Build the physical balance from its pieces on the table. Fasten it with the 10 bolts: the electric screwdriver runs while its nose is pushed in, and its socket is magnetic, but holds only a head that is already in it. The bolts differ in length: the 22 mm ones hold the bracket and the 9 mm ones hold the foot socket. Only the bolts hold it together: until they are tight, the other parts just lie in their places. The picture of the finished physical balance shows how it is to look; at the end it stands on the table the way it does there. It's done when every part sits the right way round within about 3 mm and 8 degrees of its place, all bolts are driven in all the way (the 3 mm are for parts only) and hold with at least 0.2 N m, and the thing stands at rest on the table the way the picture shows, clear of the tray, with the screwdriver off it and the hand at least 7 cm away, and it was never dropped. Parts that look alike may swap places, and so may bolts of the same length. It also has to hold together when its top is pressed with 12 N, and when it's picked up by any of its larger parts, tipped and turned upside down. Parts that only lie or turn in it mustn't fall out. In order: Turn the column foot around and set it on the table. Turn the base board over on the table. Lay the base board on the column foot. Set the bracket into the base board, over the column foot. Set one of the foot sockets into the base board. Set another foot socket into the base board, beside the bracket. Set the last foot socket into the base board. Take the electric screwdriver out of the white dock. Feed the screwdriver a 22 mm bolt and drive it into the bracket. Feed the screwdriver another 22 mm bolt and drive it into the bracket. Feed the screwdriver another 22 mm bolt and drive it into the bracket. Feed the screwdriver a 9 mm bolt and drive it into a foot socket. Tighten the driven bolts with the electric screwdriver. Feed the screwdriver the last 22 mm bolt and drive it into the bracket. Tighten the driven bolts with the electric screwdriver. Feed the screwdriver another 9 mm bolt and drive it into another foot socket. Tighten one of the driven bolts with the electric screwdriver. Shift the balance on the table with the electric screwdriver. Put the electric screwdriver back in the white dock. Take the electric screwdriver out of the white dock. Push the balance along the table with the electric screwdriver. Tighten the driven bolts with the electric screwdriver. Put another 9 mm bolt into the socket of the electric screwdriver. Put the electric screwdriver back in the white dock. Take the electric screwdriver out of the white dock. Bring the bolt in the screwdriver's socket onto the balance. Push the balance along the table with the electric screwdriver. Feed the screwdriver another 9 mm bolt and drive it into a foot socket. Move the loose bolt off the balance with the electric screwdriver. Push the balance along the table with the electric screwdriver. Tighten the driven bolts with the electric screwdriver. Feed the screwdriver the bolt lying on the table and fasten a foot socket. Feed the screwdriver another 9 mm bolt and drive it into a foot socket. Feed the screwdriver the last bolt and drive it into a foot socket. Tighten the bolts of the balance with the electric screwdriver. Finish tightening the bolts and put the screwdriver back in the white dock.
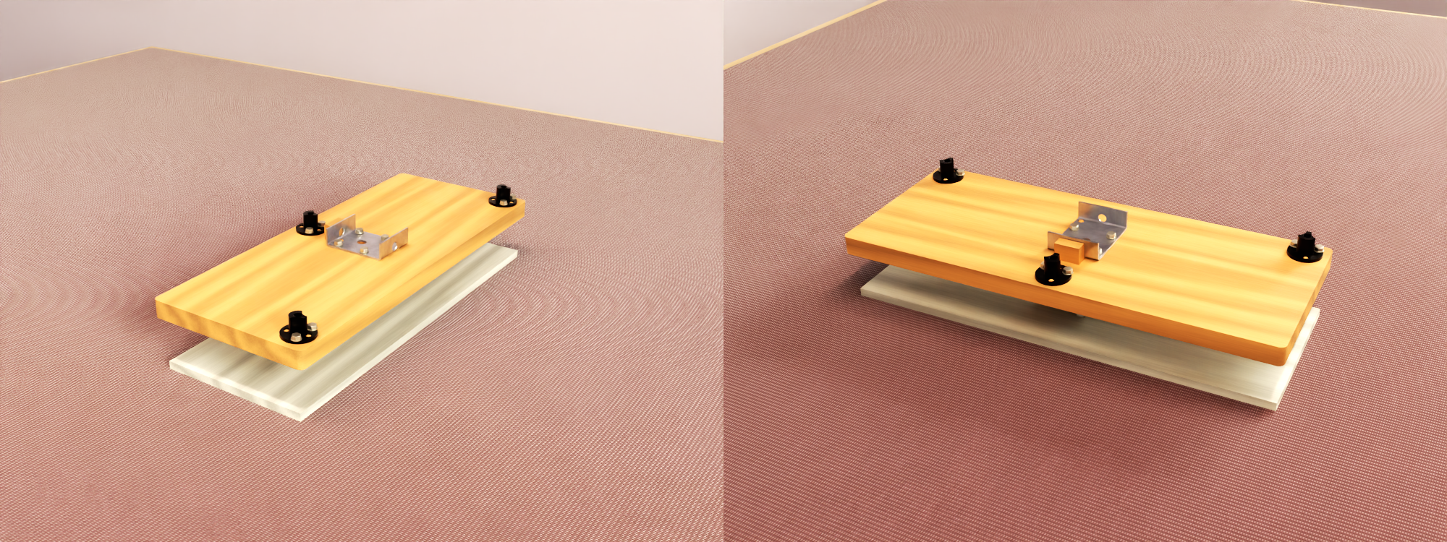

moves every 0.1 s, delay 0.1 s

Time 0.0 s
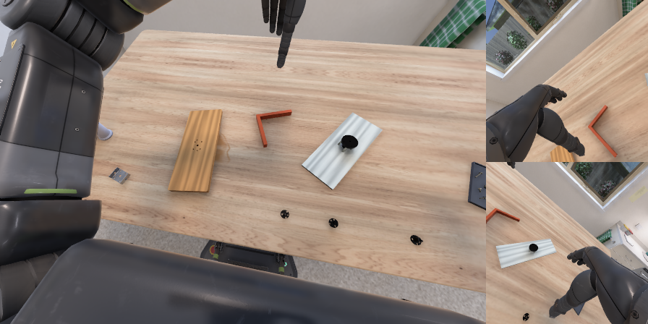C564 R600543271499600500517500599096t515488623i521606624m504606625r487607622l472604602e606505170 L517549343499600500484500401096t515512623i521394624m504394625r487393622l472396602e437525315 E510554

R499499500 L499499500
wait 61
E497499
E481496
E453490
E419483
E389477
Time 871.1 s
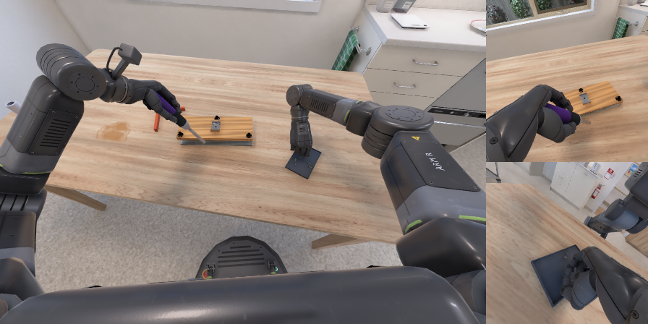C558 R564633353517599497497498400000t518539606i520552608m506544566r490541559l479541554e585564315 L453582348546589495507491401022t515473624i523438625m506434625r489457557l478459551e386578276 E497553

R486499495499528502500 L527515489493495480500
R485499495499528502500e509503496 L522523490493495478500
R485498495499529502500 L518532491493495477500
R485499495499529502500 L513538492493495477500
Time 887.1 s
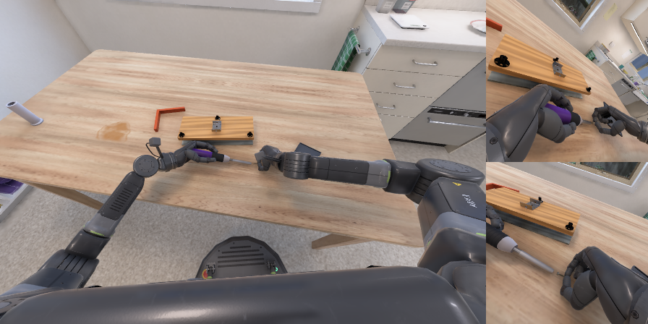C558 R519638337462592501501499600000t518539606i519552608m507543571r490541563l479540557e612581290 L475624337595529492497481402022t514473624i523439625m506435624r489457557l478459551e401613244 E497553

hold
hold
hold
hold
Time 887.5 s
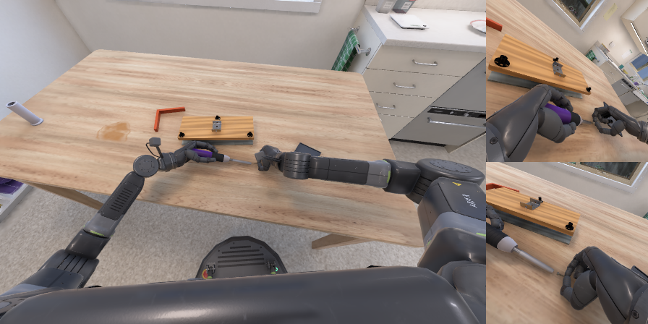C558 R519638337462592501501499600000t518539606i519552608m507543571r490541563l479540557e612581290 L475624337595529492497481402022t514473624i523439625m506435624r489457557l478459551e401613244 E497553

hold
hold
hold
hold
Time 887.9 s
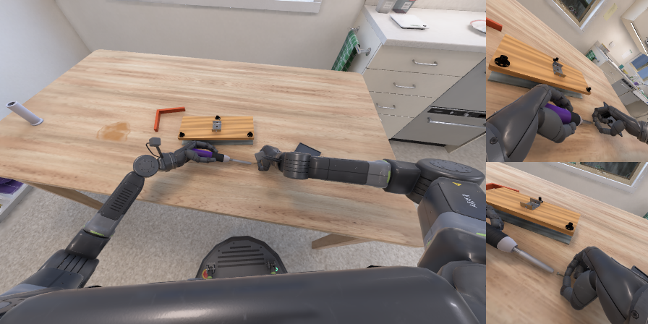C558 R519638337462592501501499600000t518539606i519552608m507543571r490541563l479540557e612581290 L475624337595529492497481402022t514473624i523439625m506435624r489457557l478459551e401613244 E497553

hold
hold
hold
hold
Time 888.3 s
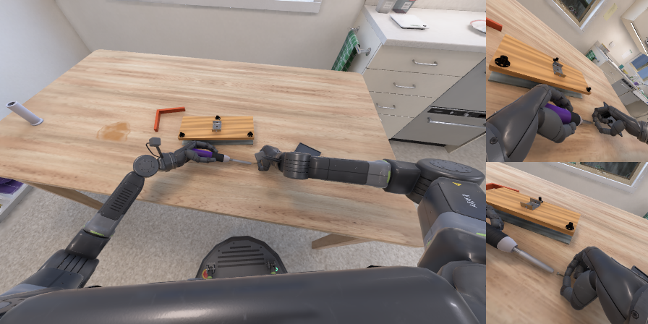C558 R519638337462592501501499600000t518539606i519552608m507543571r490541563l479540557e612581290 L475624337595529492497481402022t514473624i523439625m506435624r489457557l478459551e401613244 E497553

hold
hold
hold
hold
